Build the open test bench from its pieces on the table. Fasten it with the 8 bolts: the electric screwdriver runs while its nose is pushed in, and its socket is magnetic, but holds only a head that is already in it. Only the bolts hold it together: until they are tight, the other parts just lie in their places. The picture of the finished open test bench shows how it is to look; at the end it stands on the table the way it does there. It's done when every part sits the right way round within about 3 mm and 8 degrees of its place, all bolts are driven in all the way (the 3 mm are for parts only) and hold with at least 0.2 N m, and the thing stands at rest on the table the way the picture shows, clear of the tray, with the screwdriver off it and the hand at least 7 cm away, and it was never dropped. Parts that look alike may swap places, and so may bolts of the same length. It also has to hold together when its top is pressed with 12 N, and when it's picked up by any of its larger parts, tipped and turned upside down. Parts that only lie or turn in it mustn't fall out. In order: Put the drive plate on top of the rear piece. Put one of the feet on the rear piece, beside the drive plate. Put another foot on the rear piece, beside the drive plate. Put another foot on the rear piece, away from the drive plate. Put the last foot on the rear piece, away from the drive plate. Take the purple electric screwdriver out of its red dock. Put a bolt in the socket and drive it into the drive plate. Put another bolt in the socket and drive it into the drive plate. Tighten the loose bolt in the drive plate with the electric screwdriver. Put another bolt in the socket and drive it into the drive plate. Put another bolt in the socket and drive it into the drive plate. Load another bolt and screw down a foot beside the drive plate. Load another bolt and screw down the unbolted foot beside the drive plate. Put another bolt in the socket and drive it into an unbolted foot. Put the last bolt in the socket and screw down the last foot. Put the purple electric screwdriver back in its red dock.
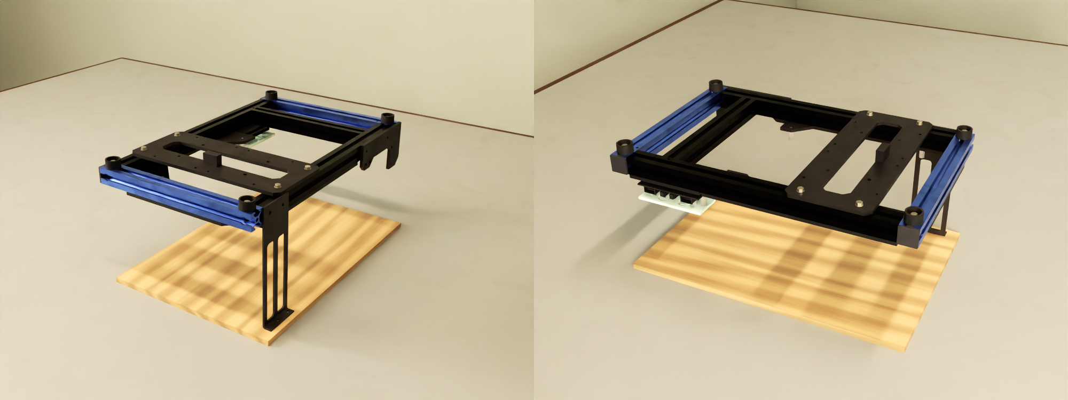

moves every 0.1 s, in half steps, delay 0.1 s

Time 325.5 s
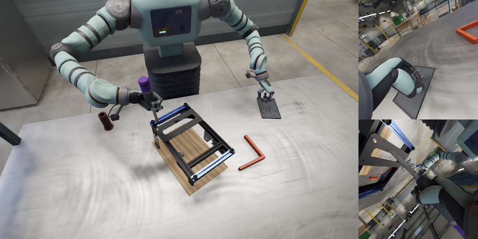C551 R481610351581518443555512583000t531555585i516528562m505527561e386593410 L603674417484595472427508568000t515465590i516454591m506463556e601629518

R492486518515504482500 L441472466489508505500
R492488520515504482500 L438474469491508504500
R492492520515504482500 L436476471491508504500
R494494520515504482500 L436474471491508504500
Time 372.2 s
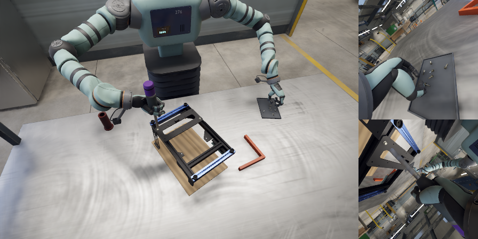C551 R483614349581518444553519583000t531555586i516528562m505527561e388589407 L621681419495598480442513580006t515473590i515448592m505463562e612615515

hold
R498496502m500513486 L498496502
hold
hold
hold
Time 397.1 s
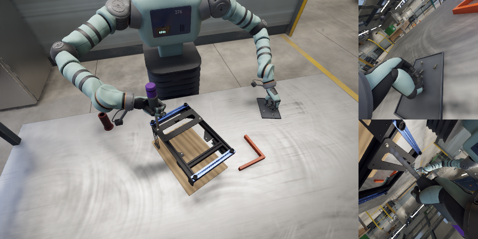C551 R484616350581519444553519583000t531555585i516528562m504527561e389590407 L617686416495598480442513581000t515467588i516454591m505463561e609621513

L500502502t500497499i501505497
Rm500512485 Li501504498m500500497
Lm500500497
Rm501512485 Lt500497500
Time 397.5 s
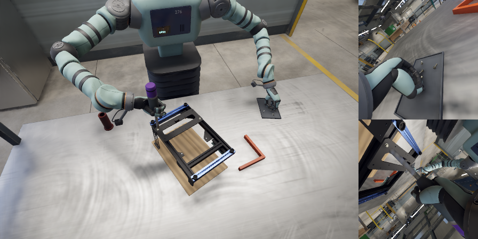C551 R484616350581519444553519583000t530555585i516528562m504527561e389590407 L617686416495598480442513581000t515466588i516455590m505463559e609621513

Lm500500497
Ri503509483
Lt500496499m500500498
Rt498505497 Lm500500498
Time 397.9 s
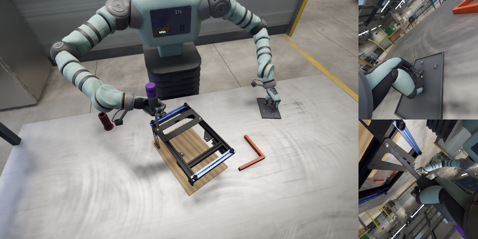C551 R484616350581519444553519583000t530555585i516528562m505527561e389590407 L617686416495598480442513581000t515466588i517455590m505463556e609621513

Li500504498
Lm500499498
hold
hold
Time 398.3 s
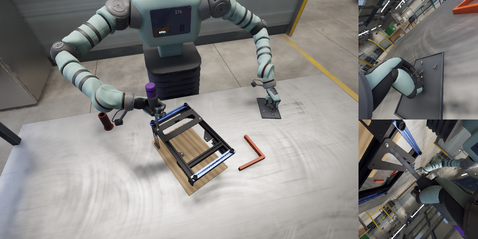C551 R484616350581519444553519583000t531555585i517528562m505527561e389590407 L617686416495598480442513581000t515466588i516455590m505463554e609621513

hold
Ri502509483
Li501503499
L500494502t500498499
L500482502t500498500i500502500
L500478502
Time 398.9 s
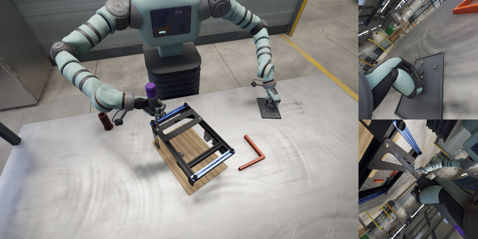C551 R484616350581519444553519583000t531555585i517528562m505527561e389590407 L617686416495598480442513581000t515466589i516455591m505462553e609620513

Lm500500501
hold
Lm500500502
Rm499512485
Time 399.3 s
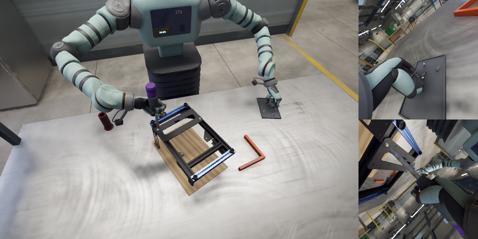C551 R484616350581519444553519583000t531555585i517528562m505527561e389590407 L617684417495598480442513581000t515466589i516455591m505462553e610619513

hold
Ri501510484 Lt501498499
R498494502 L496494501m500501501
R498490502 L491486496497500503500
R499486504i502509483 L483478489493502506500
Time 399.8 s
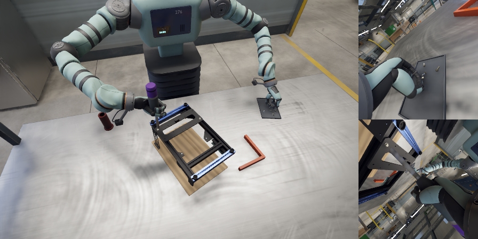C551 R484616350581519444553519583000t531555585i516528562m504527561e389590407 L617683416494598480442513581000t515466589i516455591m506463555e610619513

R499482504m501512485 L469470482490504508500
R499478504502500498500 L457468475488504511500
R497474507503502495500 L450468470489502513500
R494474510506502492500 L446468469490502510500m500500501
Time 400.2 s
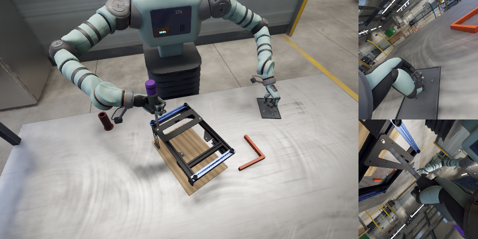C551 R484613350581518444553519583000t531555585i516528562m505527561e388589407 L610678412488596474443515581000t515466589i516455591m506463555e610619513

R492474512510502490500 L442468468492504508500
R491478516511504487500 L442468468492502508500
R492482518513506483500 L442470468492502508500i500501500
R490486519515506482500 L441472472492502508500
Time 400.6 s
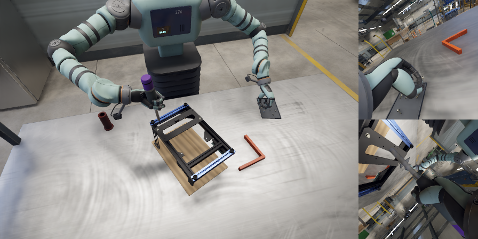C551 R483609352581515443556509582000t531555585i516528562m505527561e385589409 L598672404481593468443516581000t515466589i516455591m506463556e608624509

R490488519516504482500 L437472475494502508500e488522472
R492490518514504480500 L435474476494502508500i500502499
R491492516514504480500 L434476480494502508500
R490494519514504480500 L435474484494502508500
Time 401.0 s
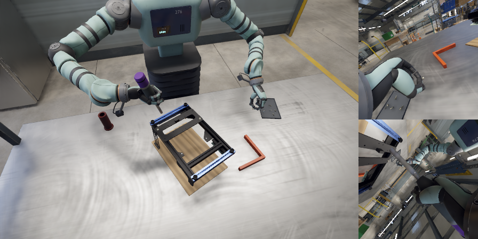C551 R481607356580510441560491580000t531555585i516528562m505527561e382595413 L584666398475590463443517580000t515466589i516455592m506463556e604630503

R490494519515506482500 L434474488493502506500
R490496521516506482500 L430478491495502505500
R492498520516504480500 L429478493495502507500
R492498518514504480500 L429478495494504508500
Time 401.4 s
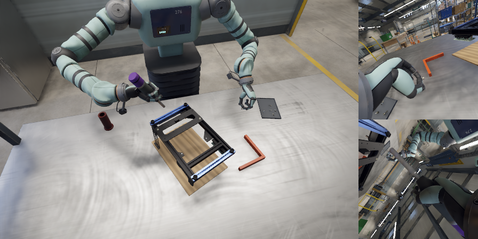C551 R479607359579506439560473575000t531555585i516528562m505527561e379601418 L569661395471587460443518580000t515466589i516455592m506463556e598638498

R492500518515506482500 L430480499493502506500e467526479
R492502520515506482500 L431480503495502505500
R494504520514506480500 L430482509495502505500
R494506518514506480500 L431484511495502505500
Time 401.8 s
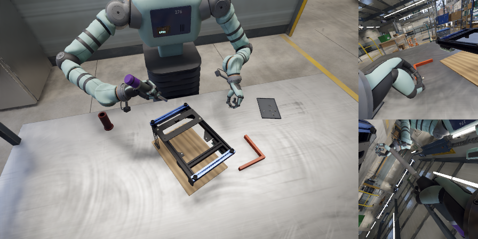C551 R477608363577502436558456569000t531555585i516528562m505527561e377609423 L553657394466584457444519581000t515466589i516455592m506463556e590644494

R492508518515504482500m499512485 L431484513495502505500t500498499
R492508520515504482500 L429484514e452526488
R494510520515506482500 L430486518498500502500
R494512520515506482500 L431484520
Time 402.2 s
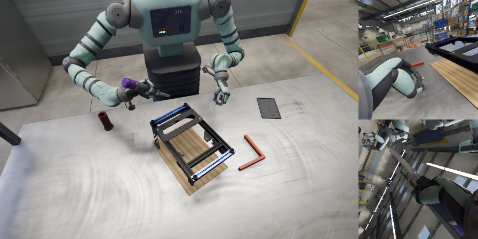C551 R475611367574498433553441561000t531555585i516528562m504527561e377618430 L537654396463581455444519580000t515466589i516455592m506463556e579650492

R494514520514506480500m500512485 L431484522e446520489
R494516520514504480500 L431486522
R494518520515504482500 L433486519
R494520520516506482500 L432486515e447512483
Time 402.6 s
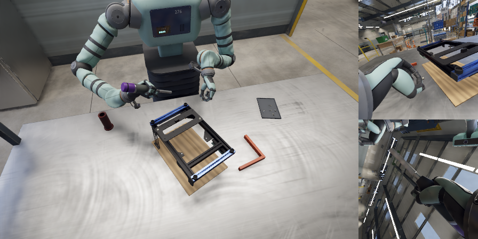C551 R473615370571495430546429553000t531555585i516528562m504527561e379628438 L524652400463581454444519580000t515466589i516455592m506463556e566655490

R496520519515506482500i503509482m501512485 L429486514e462506469
R500520518511504485500 L430486509
R506518517510502490500 L437488504e452502476
R512514516509502494500 L447488502500502502500
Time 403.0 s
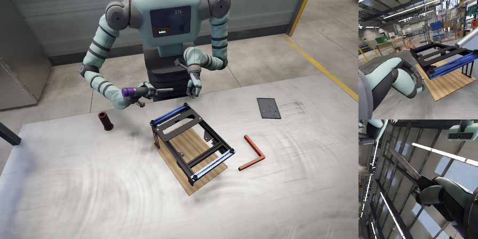C551 R472621374567492427536417542000t531555585i517528562m505527561e382636446 L506649403463581454444519580000t515466589i516455592m506463556e555657486

R516510515505502497500 L462490496
R516506515 L474490494
R513504511i502509483 L485492495
R510500506 L494494499
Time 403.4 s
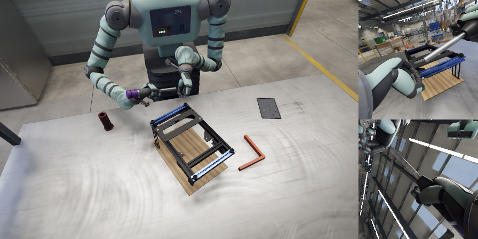C551 R475624377566493425533414538000t531555585i517528562m505527561e385640449 L497647402462581455444519581000t515466589i516455592m506463556e547657482

R505498505 L498496500
hold
hold
Rm499512485
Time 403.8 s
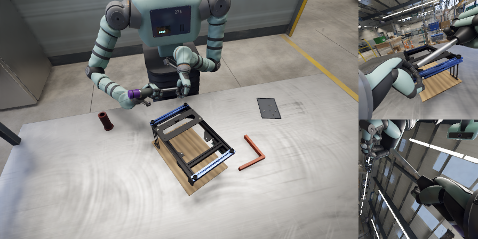C551 R476625378566493425533414538000t531555585i517528562m505527561e386641450 L495647401462581455444519581000t515466589i516455592m506463556e545657481

hold
hold
R500496502500500500500
Ri501509482
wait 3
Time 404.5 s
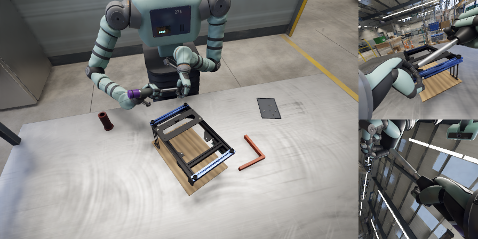C551 R475625378566492425533414538000t531555585i516528562m504527561e386641450 L495647401462581455444519581000t515466589i516455592m506463556e545657481

Rm501512485
hold
hold
Ri502509483
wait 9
Rm500512485
hold
hold
hold
hold
hold
hold
hold
Rm499512485
hold
hold
Ri503509483
hold
Rm500512485
hold
R502498502502500502500
R500504500505502505500m501512485
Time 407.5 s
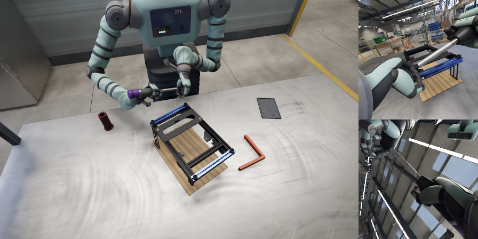C551 R475625378566492425533414538000t531555585i517528562m504527561e386641450 L495647401462581455444519581000t515466589i516455592m506463556e545657481

R500512498510504506500i502509483
R497518497514504509500 Lt501498499
R497522495517506511500
R494526493517506511500
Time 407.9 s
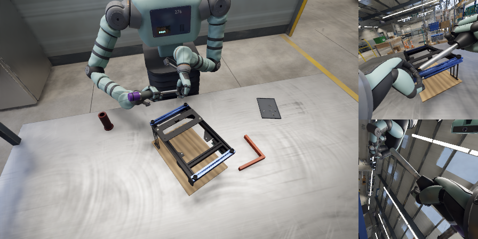C551 R475629377564502423538413530000t531555585i517528562m505527561e385641451 L495647401462581455444519581000t515466589i516455592m506463556e545657481

R494526493517506511500
R496526493517506513500
R497522495515506511500
R497514497512504508500
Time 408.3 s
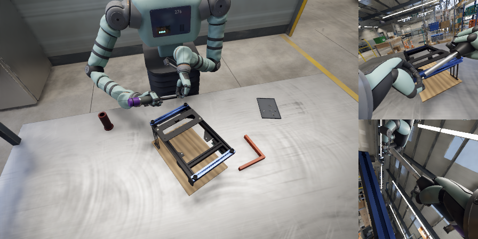C551 R473636375560516422546413517000t531555585i517528562m505527561e384641453 L495647401462581455444519581000t515466589i516455592m506463556e545657481

R500506500507504505500
R500500502m499512485
hold
Ri501509483
